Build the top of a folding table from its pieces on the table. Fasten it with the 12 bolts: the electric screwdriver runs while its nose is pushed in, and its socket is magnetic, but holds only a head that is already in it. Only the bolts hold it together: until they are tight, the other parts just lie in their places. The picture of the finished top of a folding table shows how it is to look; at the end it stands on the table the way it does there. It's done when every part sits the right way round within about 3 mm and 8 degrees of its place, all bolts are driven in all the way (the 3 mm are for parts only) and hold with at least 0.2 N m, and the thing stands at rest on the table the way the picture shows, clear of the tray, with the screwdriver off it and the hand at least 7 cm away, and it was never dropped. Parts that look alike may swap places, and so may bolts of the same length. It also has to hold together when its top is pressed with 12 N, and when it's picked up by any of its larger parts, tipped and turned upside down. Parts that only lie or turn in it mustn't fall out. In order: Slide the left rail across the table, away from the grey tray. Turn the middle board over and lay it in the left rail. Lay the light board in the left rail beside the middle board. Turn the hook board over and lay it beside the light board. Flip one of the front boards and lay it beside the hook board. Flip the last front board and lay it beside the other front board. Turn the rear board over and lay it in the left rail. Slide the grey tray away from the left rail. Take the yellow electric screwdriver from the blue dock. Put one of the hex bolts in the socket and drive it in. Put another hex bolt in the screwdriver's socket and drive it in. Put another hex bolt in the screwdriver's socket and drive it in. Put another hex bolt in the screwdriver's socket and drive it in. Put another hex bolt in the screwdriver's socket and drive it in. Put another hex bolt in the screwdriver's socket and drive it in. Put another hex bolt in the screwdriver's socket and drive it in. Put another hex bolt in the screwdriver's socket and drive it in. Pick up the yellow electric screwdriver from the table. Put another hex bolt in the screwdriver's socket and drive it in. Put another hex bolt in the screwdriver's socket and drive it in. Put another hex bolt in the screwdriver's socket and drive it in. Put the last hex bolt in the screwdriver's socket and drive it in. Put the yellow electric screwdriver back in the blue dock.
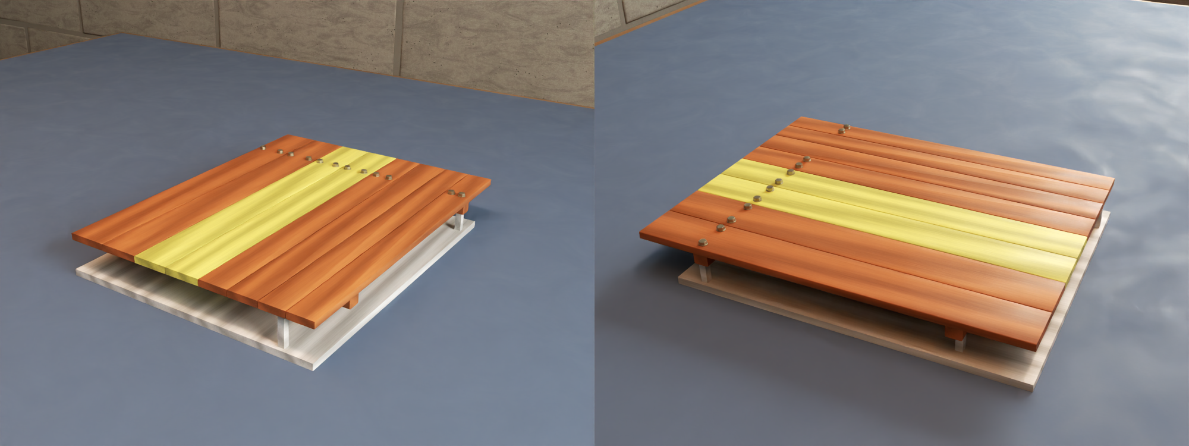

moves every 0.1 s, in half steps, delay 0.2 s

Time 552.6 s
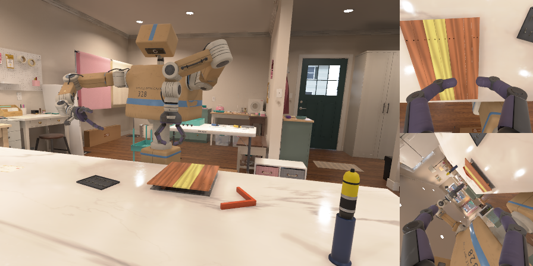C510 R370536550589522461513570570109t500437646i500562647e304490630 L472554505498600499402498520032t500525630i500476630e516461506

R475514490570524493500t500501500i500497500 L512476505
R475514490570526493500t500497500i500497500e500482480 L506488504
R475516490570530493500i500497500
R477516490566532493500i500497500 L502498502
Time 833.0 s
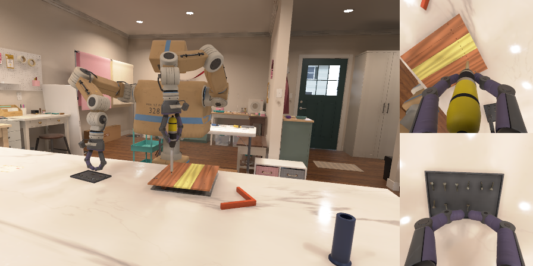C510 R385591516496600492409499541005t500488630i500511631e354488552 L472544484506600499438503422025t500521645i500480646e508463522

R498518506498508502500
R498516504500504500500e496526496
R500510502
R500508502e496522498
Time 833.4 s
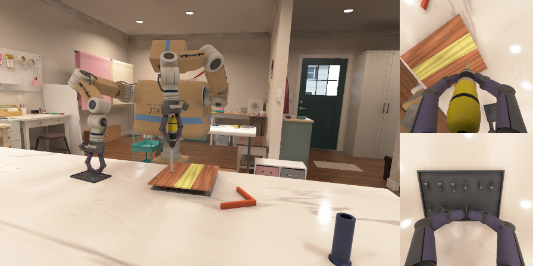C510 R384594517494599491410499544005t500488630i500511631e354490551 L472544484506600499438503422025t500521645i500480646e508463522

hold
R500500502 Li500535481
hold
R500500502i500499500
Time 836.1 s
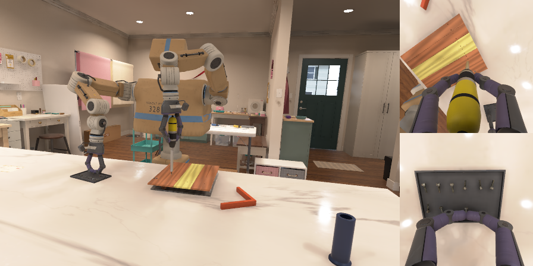C510 R384595517495600492411499545000t500492628i500506629e353493551 L472544485506600499438503422025t500521645i500480646e508462522

Rt500502499
hold
hold
hold
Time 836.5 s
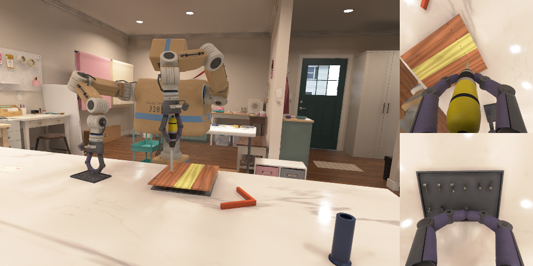C510 R384594517495600492411499545000t500492629i500506630e353493552 L472544484506600499438503422025t500521645i500480646e508462522

hold
hold
hold
hold
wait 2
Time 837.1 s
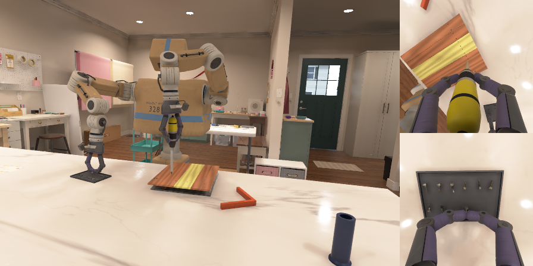C510 R384594517495600492411499545000t500492629i500506630e353493552 L472544485506600499438503422025t500521645i500480646e508462522

hold
hold
hold
hold
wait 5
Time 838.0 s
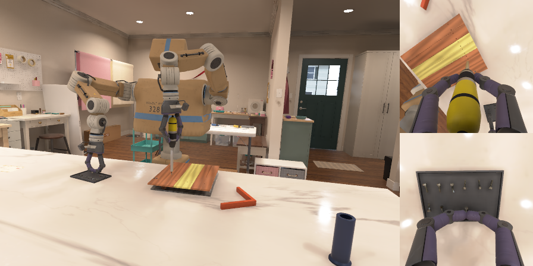C510 R384594517495600492411499545000t500492629i500506630e353493552 L472544485506600499438503422025t500521645i500480646e508462522

hold
hold
hold
hold
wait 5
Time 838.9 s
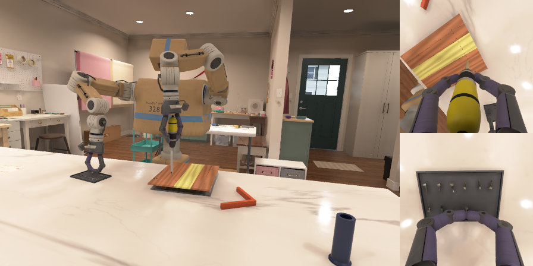C510 R384594517495600492411499545000t500492629i500506630e353493552 L472544485506600499438503422025t500521645i500480646e508462522

hold
hold
hold
hold
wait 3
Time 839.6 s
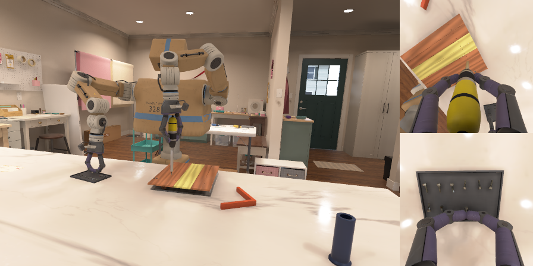C510 R384594517495600492411499545000t500492629i500506630e353493552 L472544485506600499438503422025t500521645i500480646e508462522

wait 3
L502498504
L504504502
L506512500
L506518500
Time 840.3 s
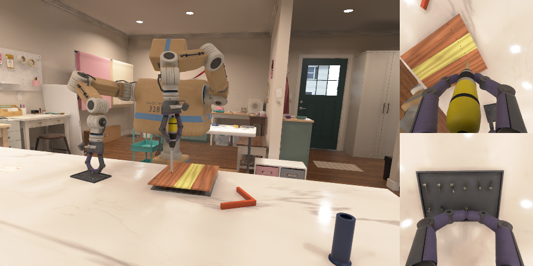C510 R384594517495600492411499545000t500492629i500506630e353493552 L472544485506600499438503422025t500521645i500480646e508462521

L506518500
L504512502
L502504502
Le499514492
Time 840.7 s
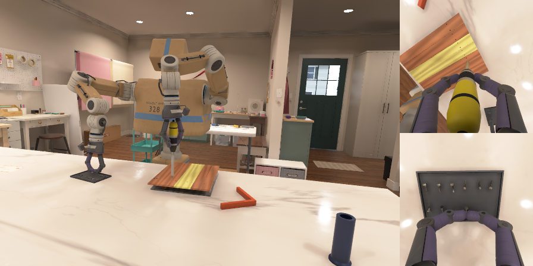C510 R384594517495600492411499545000t500492629i500506630e353493552 L473549484506600500438503422025t500521645i500480646e509464520

L502498504
L502498504
hold
hold
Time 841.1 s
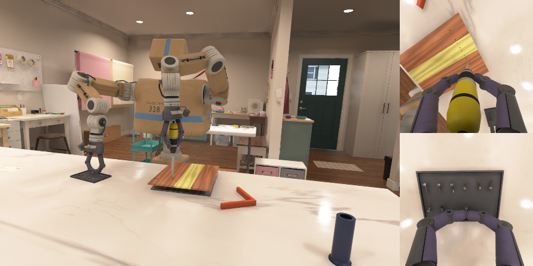C510 R384594517495600492411499545000t500492629i500506630e353493552 L473549484506600499438503422025t500521645i500480646e510465519

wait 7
L502498502
hold
L502498502
L500498502
L502498502
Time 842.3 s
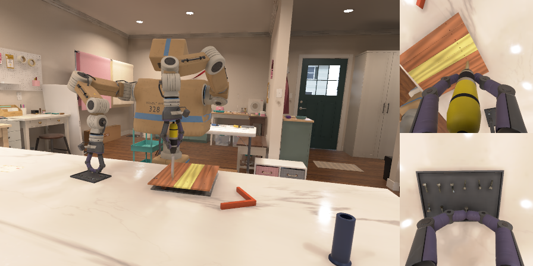C510 R384594517495600492411499545000t500492629i500506630e353493552 L473550484506600499438503422025t500521645i500480646e510465519

hold
hold
L502498504
hold
hold
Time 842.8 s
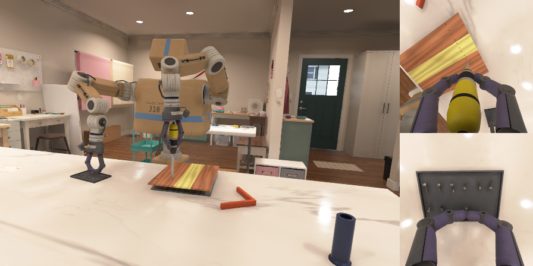C510 R384594517495600492411499545000t500492629i500506630e353493552 L473550483506600499438503422025t500521645i500480646e509465519

L500496504
hold
L500498504
L500498504
hold
L500496502
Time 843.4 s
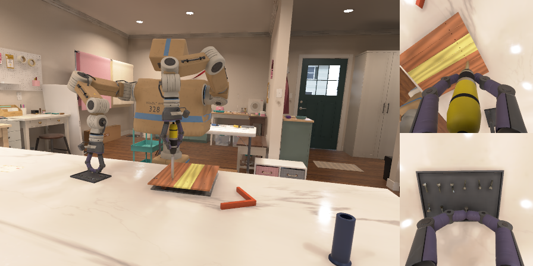C510 R384594517495600492411499545000t500492629i500506630e353493552 L473550484506600499438503422025t500522645i500480646e510466519

Rt500502500 L502496500
L502498500
Ri500495497 L504498502
hold
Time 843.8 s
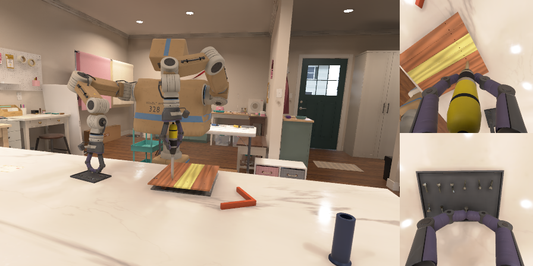C510 R384594517495600492411499545000t500492629i500506630e353493552 L473550483506600499438503422025t500521645i500480646e509466519

Rt500502499 L502498504t500478491
L500500506
hold
hold
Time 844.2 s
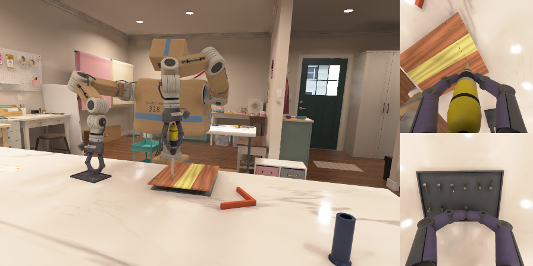C510 R384594517495600492411499545000t500492630i500506630e353493552 L473551483506600499438503422025t500522645i500480646e509466518

hold
Ri500496497
Le503532484
hold
L504500504
R502496502 L502500504
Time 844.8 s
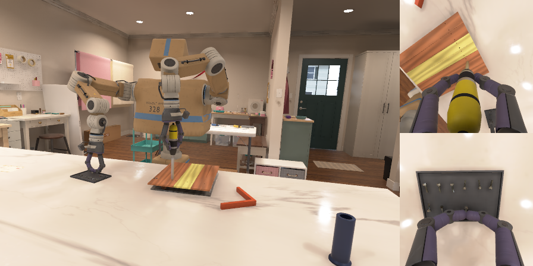C510 R384594517495600492411499545000t500492630i500506630e353493552 L473551484506600499438503422025t500522645i500480646e510468517

L502504504
L502504504
Ri500496498 L502506504i500534482
L502508502
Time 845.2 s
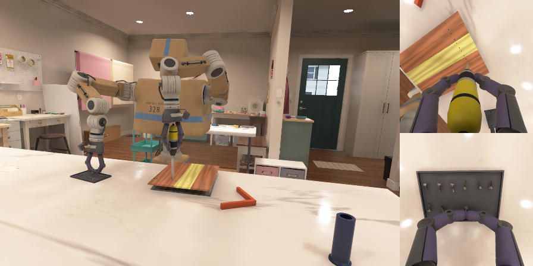C510 R384594517495600492411499545000t500492630i500506629e353493552 L473552484506600499438503422025t500522645i500480646e511470516

L502508502
Rt500503498
L502506504
hold
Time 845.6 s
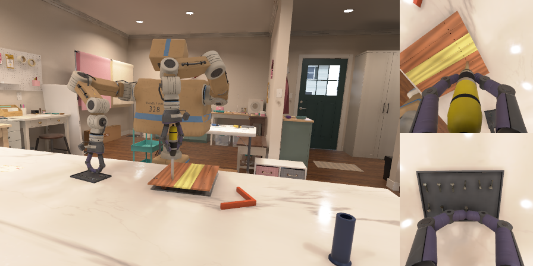C510 R384594517495600492411499545000t500492630i500506630e353493552 L473552483506600499438503422025t500522645i500480646e511471516

hold
L502506504
hold
hold
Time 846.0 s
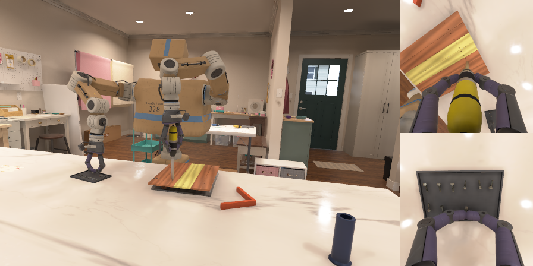C510 R384594517495600492411499545000t500492630i500506630e353493552 L473553483506600499438503422025t500522645i500480646e511471516

hold
L502506504
hold
hold
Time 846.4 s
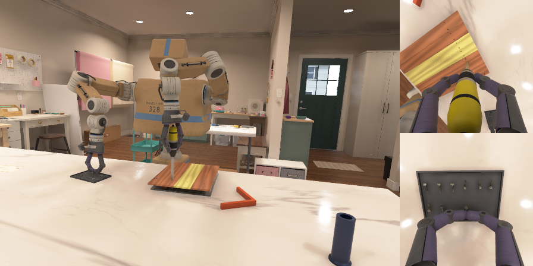C510 R384594517495600492411499545000t500492630i500506630e353493552 L473553484506600499438503422025t500522645i500480646e511471516

hold
hold
hold
L502506502
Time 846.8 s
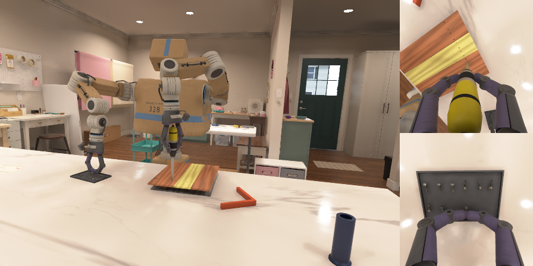C510 R384594517495600492411499545000t500492630i500506630e353493552 L473553484506600499438503422025t500522645i500480646e511471516

hold
L502506504
hold
hold
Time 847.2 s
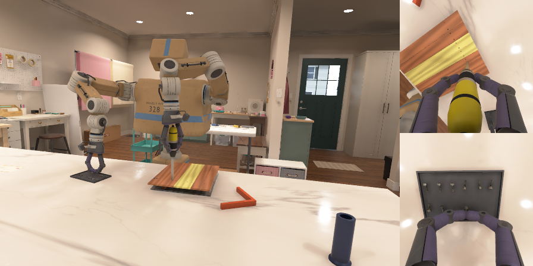C510 R384594517495600492411499545000t500492630i500506630e353493552 L473553483506600499438503422025t500522645i500480646e510471516

hold
hold
Ri500497498 L502506504
hold
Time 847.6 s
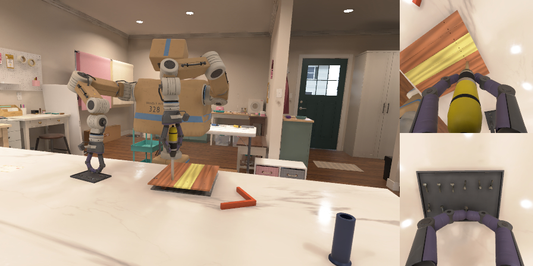C510 R384594517495600492411499545000t500492630i500506630e353493552 L473553484506600499438503422025t500522645i500480646e510471516

Rt500503497
hold
hold
Ri500496498 L502506504
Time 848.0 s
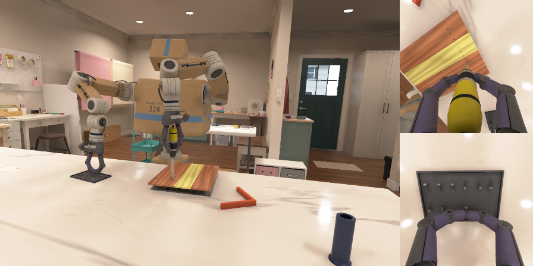C510 R384594517495600492411499545000t500492630i500506630e353493552 L473553484506600499438503422025t500522645i500480646e511471516

Rt500502499
hold
L504506504
hold
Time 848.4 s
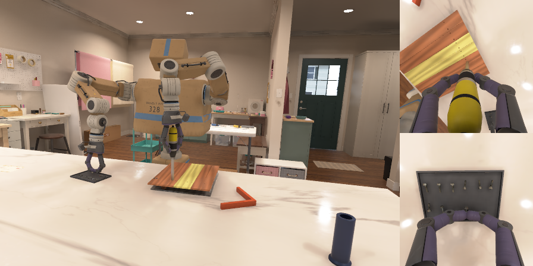C510 R384594517495600492411499545000t500493629i500507630e353493552 L473554484506600499438503422025t500522645i500480646e511471516

hold
hold
hold
hold
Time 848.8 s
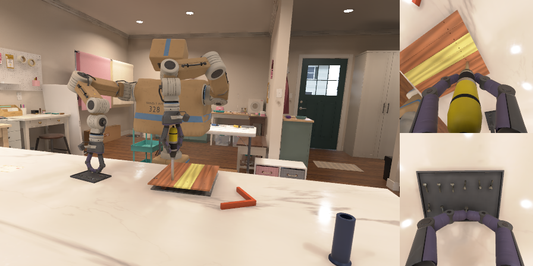C510 R384594517495600492411499545000t500493629i500507630e353493552 L473554484506600499438503422025t500522645i500480646e511471515

hold
hold
hold
hold
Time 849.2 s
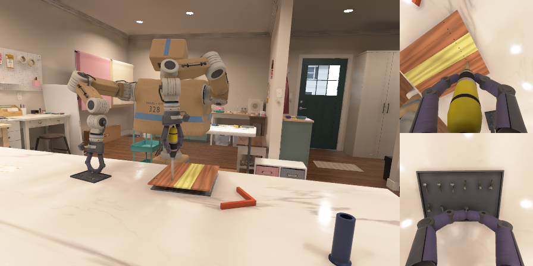C510 R384594517495600492411499545000t500493629i500507630e353493552 L473554484506600499438503422025t500522645i500480646e511471515

hold
Li500533483
hold
hold
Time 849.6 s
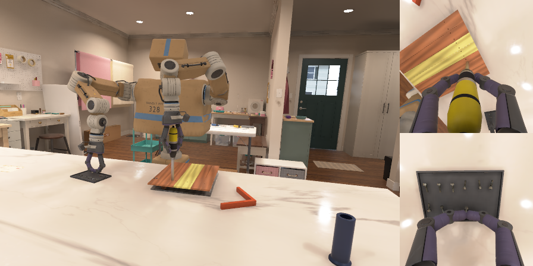C510 R384594517495600492411499545000t500493629i500507630e353493552 L473554484506600499438503421025t500522645i500480646e511471515

Li500534483
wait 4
Li500533483
hold
hold
Li500534483
hold
hold
Li500533483
hold
R500496502500506500500
R500492502500516500500 L502502504i500534483
R500486504500534500500 L504502506500502502500
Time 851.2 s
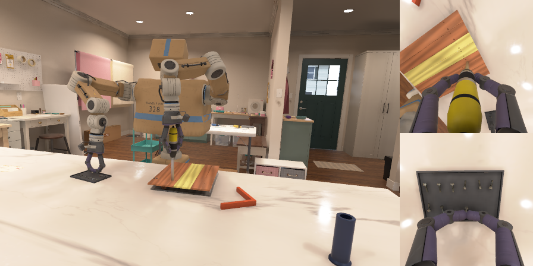C510 R384594517495600492411499545000t500493629i500507630e353493552 L473554484506600499438503422025t500522645i500480646e511471515

R498478504500554500500 L507502510496502504500
R498472504500574502500 L511502513492500507500
R496464504500594502500 L515502519489500511500
R496462504500606500500 L518504523485500513500
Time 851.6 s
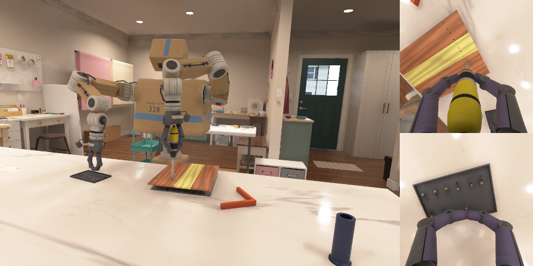C510 R383591516493600494429499570000t500493629i500506630e353492552 L473554484504600497437500422025t500522645i500480646e514471515

R495462508500610500500e514480497 L520504525483500515500
R491464509500614500500e516466497 L520506525481500515500
R487466511500612500500e506474502 L518506523483500515500
R481470511500614500500e498478506 L516504521487500513500
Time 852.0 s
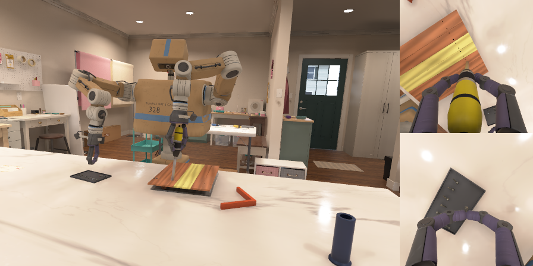C510 R381584516490600500499499600000t500493629i500506630e354490551 L477554488494599485438484423025t500522645i500480646e528470515

R475478518502614500500 L511504517491498511500i500533483
R471478518502612500500e479488516 L507496512492500507500i500534483
R469482520502612500500 L502490506
R470480522500614500500e468490524 L500482502500500500500
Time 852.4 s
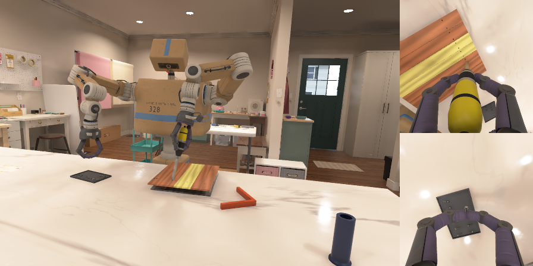C510 R375578517495600508574499568000t500493629i500506630e352485553 L479555491486596475440472425025t500522645i500480646e540471516

R470480524500614500500 L496474498504500498500
R470480524500614500500e461500535 L492470495508500493500
R470482522500614500500e461498537 L489470489513500489500
R470480522502614500500i500496497e461494541 L487470483515500487500
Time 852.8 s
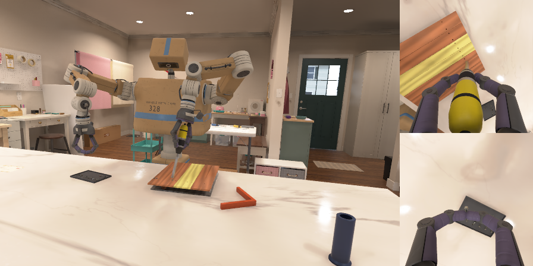C510 R367574522502600509600499491000t500493629i500506630e345483559 L479552491487596476440473425025t500522646i500480646e540469516

R470478522500614500500 L483470481519500485500
R472482524500612500500 L479474484521496484500e404482509
R474482522500604500500e467498543 L473472488517488485500
R477484520502594500500 L470474498513478489500e403488519
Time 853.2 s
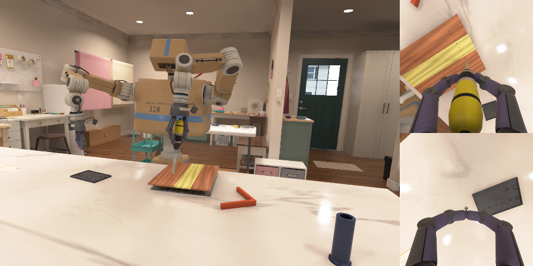C510 R360571528508600504560498420000t500493629i500506630e335483569 L476546487497599490438490422025t500522646i500480646e529466517

R483484515502576500500e482496529 L465476513510468493500
R489490513500552500500 L460476525506458496500e436494523
R495490508500532500500 L455474537502446498500
R498496504500514500500 L455478543500440500500e461490521
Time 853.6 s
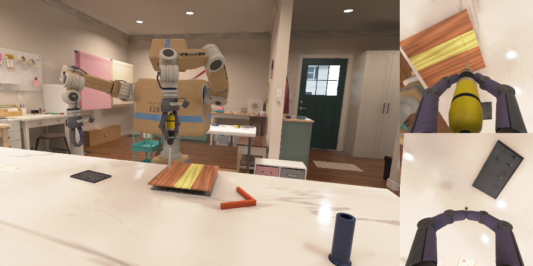C510 R355568533510599499501499400000t500493629i500506630e329483578 L468541488505600500453502412025t500522646i500480646e510463520

R502498502 L455478543500440500500e468488524
R504496502500502500500 L455476545500438500500e466490525
L453476546500438500500e468490522
L455478545500440500500e470492522
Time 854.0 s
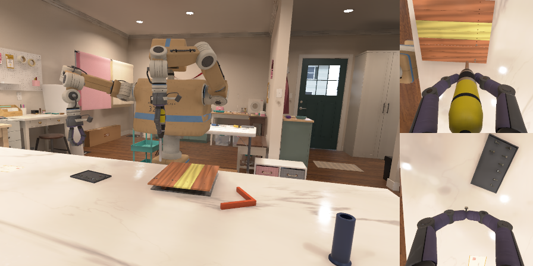C510 R355568534510599498491499400000t500493629i500506630e327483580 L456536495505600502495502400025t500522646i500480646e501460525

R502498502 L459480541500444502500e472494522
L466484535500452502500e476496522
L476486526500462500500
L485488517500476500500
